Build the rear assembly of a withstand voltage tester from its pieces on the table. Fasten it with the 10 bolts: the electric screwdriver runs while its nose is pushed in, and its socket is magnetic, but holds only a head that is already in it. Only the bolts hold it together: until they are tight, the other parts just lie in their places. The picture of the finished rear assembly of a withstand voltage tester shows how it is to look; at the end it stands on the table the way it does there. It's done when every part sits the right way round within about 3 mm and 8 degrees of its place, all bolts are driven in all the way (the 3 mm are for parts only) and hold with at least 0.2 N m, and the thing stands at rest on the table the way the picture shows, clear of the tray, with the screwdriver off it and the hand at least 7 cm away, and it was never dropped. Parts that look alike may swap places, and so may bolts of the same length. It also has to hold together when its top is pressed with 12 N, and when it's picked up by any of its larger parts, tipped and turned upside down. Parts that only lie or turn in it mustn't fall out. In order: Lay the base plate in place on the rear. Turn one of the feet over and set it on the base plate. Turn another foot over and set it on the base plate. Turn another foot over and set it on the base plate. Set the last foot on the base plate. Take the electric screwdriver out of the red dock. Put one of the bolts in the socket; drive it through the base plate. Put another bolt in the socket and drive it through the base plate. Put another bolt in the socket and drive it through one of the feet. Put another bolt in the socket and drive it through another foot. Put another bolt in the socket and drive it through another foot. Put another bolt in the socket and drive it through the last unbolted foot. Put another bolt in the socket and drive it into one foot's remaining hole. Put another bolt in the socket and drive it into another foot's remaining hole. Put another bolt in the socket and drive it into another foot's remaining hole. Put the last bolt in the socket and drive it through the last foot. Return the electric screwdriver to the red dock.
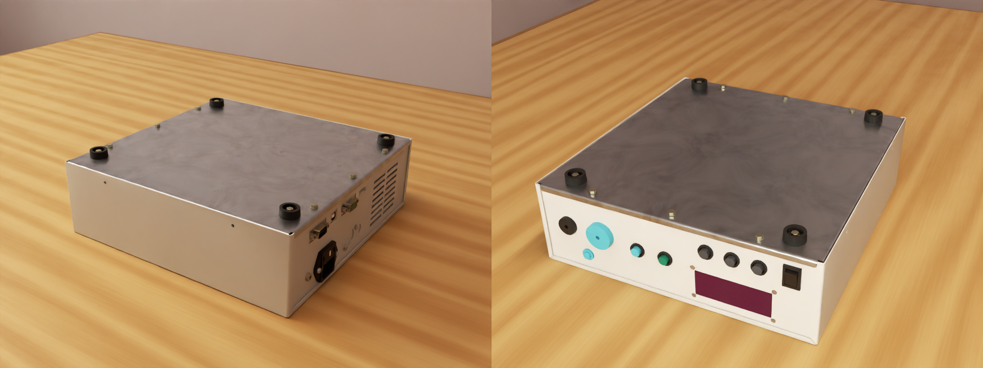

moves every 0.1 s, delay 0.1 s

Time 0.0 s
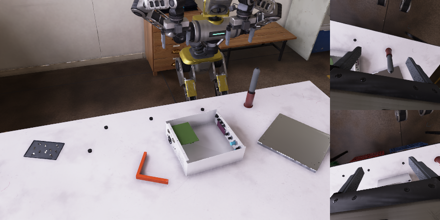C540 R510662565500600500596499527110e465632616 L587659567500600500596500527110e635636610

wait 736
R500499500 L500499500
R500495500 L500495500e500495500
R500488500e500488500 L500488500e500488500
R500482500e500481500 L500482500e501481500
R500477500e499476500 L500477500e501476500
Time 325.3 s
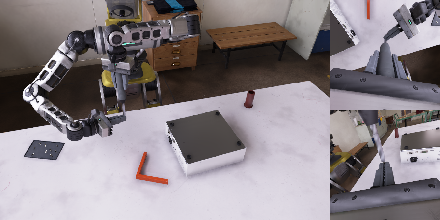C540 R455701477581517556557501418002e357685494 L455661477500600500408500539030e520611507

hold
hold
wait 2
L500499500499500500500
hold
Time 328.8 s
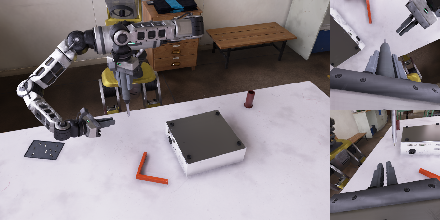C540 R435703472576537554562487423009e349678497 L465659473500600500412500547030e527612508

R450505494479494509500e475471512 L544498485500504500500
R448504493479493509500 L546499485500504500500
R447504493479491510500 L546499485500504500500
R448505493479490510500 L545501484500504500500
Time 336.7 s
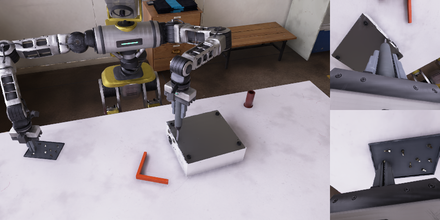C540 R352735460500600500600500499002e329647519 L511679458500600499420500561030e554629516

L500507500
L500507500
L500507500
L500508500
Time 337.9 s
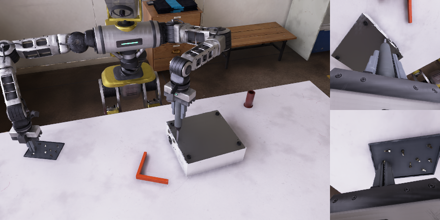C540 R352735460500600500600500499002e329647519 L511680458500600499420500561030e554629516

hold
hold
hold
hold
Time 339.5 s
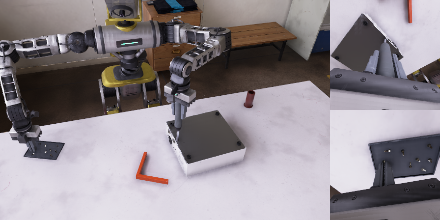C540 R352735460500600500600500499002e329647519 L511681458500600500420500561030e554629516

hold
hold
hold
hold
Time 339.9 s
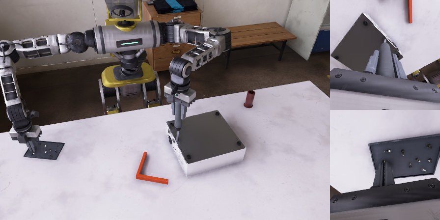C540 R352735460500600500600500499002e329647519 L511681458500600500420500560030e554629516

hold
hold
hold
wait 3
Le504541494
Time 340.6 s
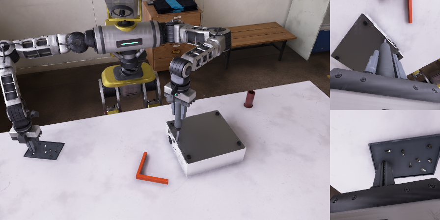C540 R352735460500600500600500499002e329647519 L511681458500600500420500560030e554629516

Re500501500
L502508500e502519500
hold
R501500499 L500506500
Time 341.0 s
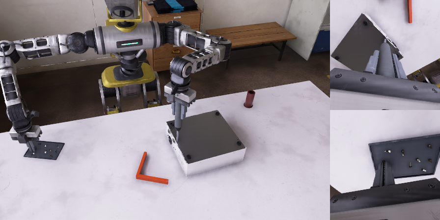C540 R352735460500600500600500499002e329647520 L511681458500600499420500561030e554639515

R502497500501500499500 L500503500
R508493501502502497500 L500499501
R516490502504504495500 L500494501
R529490504507507492500 L499489501501499500500
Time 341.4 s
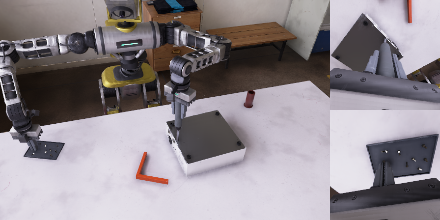C540 R357732461506600505600494494002e329647520 L511679458500600500420500560030e554638514

R540490507510510489500 L496482502501497500500
R545491509512512488500 L487480504500491500500
R547491508513512487500 L478482506499485500500e491484496
R550491509514512486500 L468484510500479499500e488479495
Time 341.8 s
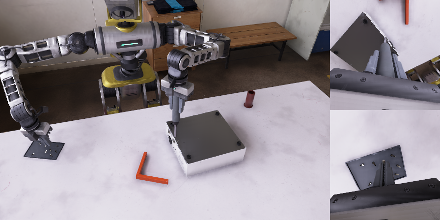C540 R378728465526594520594479474002e330653515 L504671460500600500411500546030e551633513

R553490510515513486500 L460486514500473500500
R554489508517513486500 L455489516500470500500
R554488507518512486500 L454492517500469500500
R552486508517511488500 L453492517500468500500
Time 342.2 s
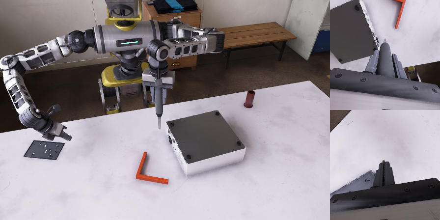C540 R398723468547581535584472453002e335662509 L487667466500600500400500508030e543626509

R549485508517510489500 L454492517500468500500e473485493
R549485508519509489500e514518485 L455492517500468500500
R550486507520509489500 L455492516500469500500
R550487506519509490500 L459492514500472501500
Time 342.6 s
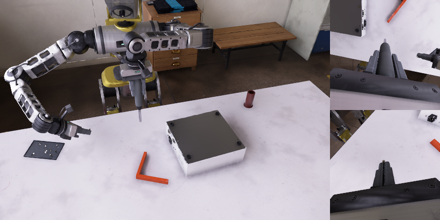C540 R420716472564560547571476434002e342671502 L467664473501600500408501461030e530620505

R548489506520508490500 L465493513500475501500
R550491506520506490500 L475493510500482500500
R551494507520505491500 L484495506500489500500
R545496506519505492500 L492497502500494500500
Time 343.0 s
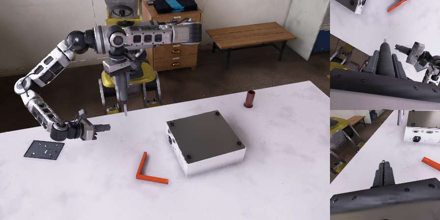C540 R442712475576534556562489422002e352682497 L455661477500600500423500437030e521616505

R536497504516504493500
R524498503511503495500
R515498502507502497500
R507499501
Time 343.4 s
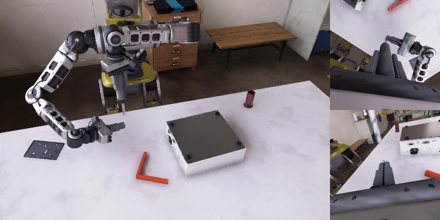C540 R455711477580517557558500418002e360689496 L454661477500600500424500435030e520616505

R502500501
hold
hold
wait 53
R500498500
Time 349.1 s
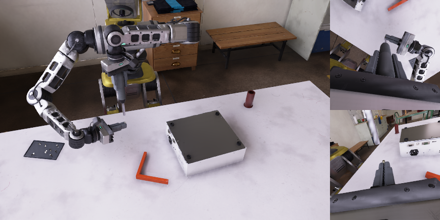C540 R455711477580517557558500418002e360689496 L454661477500600500424500435030e520616505

R500495501
R499490502e494493498
R499484502
R499482502
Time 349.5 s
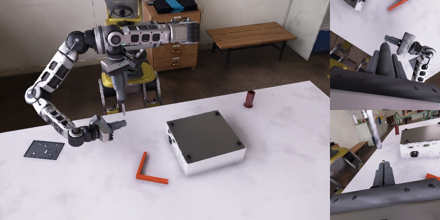C540 R454707477580518557558500418002e358687495 L454661477500600500424500435030e520616505

R499485502
R500489501
R500492500
R500495499
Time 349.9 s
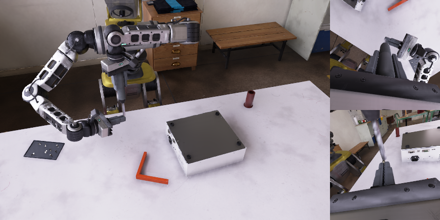C540 R454701478580517557558500418002e357685495 L454661477500600500424500435030e520616505

R500497499
hold
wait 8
R501499499
R502499499
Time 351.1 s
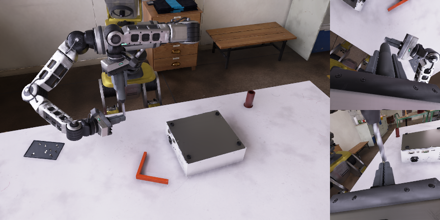C540 R454701478580518557558500418002e357685494 L454661477500600500424500435030e520616505

R502499499
R502499499
hold
R500499500
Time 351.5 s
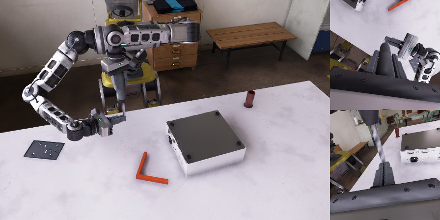C540 R455701477580518557558500418002e358685494 L454661477501600500424501435030e520616505

R499499501
R498499502
R499499501
hold
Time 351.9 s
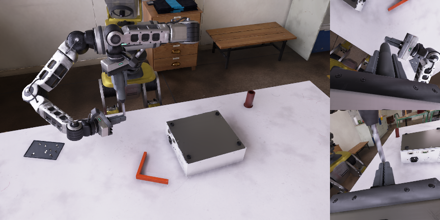C540 R455701478580518557558500418002e357685494 L454661477500600501424501435030e520616505

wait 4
L500500500499501500500
L500500500500508500500
L500500499500517500500
L500501499500526500500
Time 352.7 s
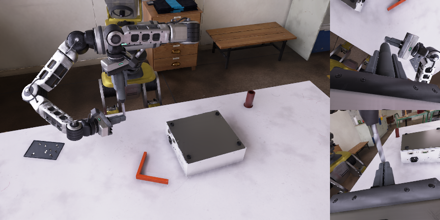C540 R455701477580518557558500418001e357685494 L454661477500600501418501442030e520616504

L500501500499531501500
L500500500499533501500
L500500500500534500500
L500501500500534500500
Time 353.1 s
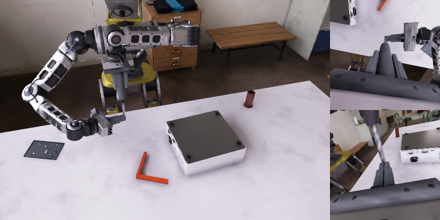C540 R455701477580518557558500418001e357685494 L454661477500600501400500492030e520619503

L500501500499534500500
L500500500500531500500
R500499500501500499500 L500500500500527500500
R500499500 L500501500500517500500
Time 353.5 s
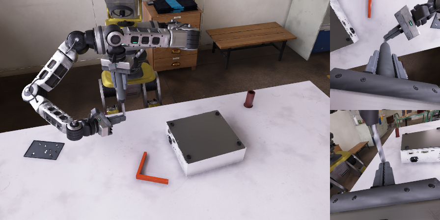C540 R455701477580517557558500418002e357685494 L454661477500600501408500539030e520622502

hold
hold
hold
hold
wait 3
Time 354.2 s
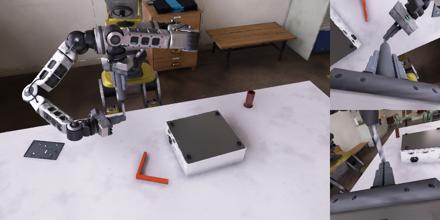C540 R455701477580517557558500418002e357685494 L454661477500600501410500543030e520622502

L500500500499492500500
L500500500499481500500
L500500500500473500500
L500500500500469500500
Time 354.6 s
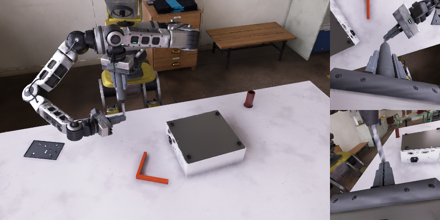C540 R455701477580517557558500418001e357685494 L454661477500600501402500520030e520621503

L500500500499467500500
L500500500499466500500
L500501499500466500500
L500501499500466500500
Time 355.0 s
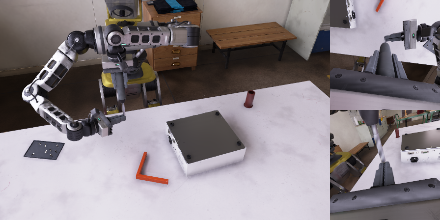C540 R455701477580517557558500418002e357685494 L454661477500600501405500469030e520618504

L500501500499469500500
L500500500499474500500
L500500500499484500500
hold
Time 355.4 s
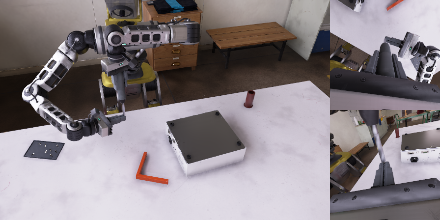C540 R455701477580517557558500418001e357685494 L454661477500600500424500435030e520616505

hold
hold
hold
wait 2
L500500499500503500500
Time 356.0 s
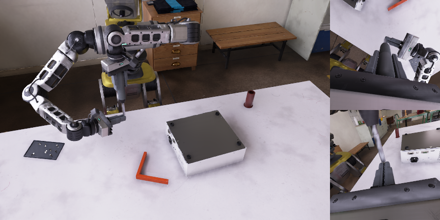C540 R455701477580517557558500418002e357685494 L454661477500600500424500435030e520616505

L500500499500512500500
L499500500499521500500
L499500500499528500500
L500500500499532500500
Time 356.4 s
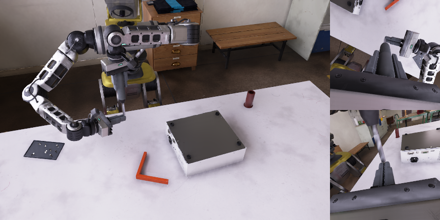C540 R455701477580517557558500418002e357685494 L454661477500600501408500460030e520618504

L500501500500534500500
L500501500500534500500
L500501500500534500500
L501500500500533501500
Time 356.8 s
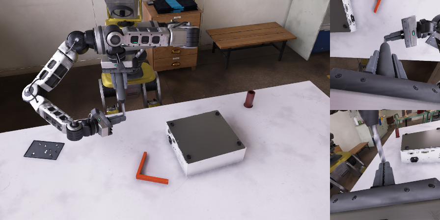C540 R455701477580517557558500418002e357685494 L454661477500600501401500511030e520620503

L501500500500530501500
L501499500500523500500
L500499500499512500500
hold
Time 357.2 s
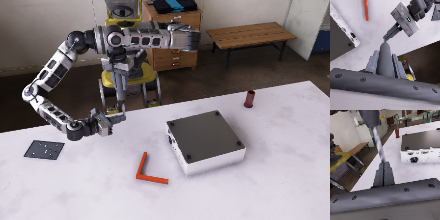C540 R455701477581517557558500418001e357685494 L454661477500600501410500543030e520622502

hold
hold
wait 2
R500500501500500500514
R500501501500500500509
